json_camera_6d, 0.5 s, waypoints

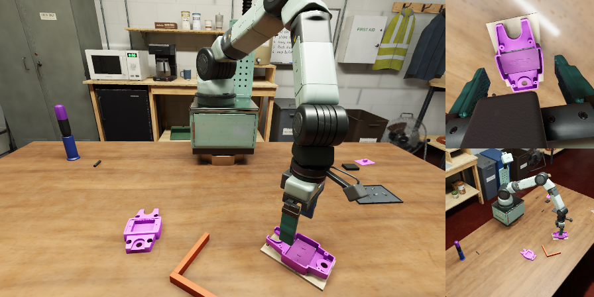R 163 163 478, -2 91 41, 65 -29 70, 94. Camera 1187, 3 -91 -41
{"arm": {"position": [0.163, 0.163, 0.478], "rotation": [-0.756, -0.283, 0.590, 0.654, -0.294, 0.697], "gripper": 0.094}}

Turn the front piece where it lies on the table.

{"arm": {"position": [0.178, 0.176, 0.468], "rotation": [-0.740, -0.291, 0.606, 0.672, -0.288, 0.682], "gripper": 0.094}}
